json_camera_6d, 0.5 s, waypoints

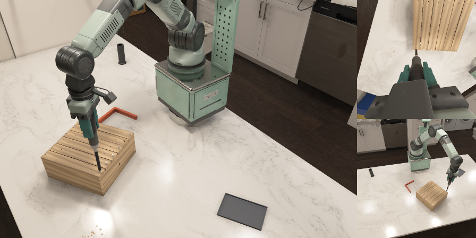R -261 30 964, 1 79 62, 16 -61 78, 34. Camera 913, 0 -78 -62
{"arm": {"position": [-0.261, 0.030, 0.964], "rotation": [-0.987, -0.088, 0.135, 0.161, -0.611, 0.775], "gripper": 0.034}}

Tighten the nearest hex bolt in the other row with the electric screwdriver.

{"arm": {"position": [-0.262, 0.040, 0.970], "rotation": [-0.987, -0.090, 0.134, 0.161, -0.612, 0.774], "gripper": 0.000}}
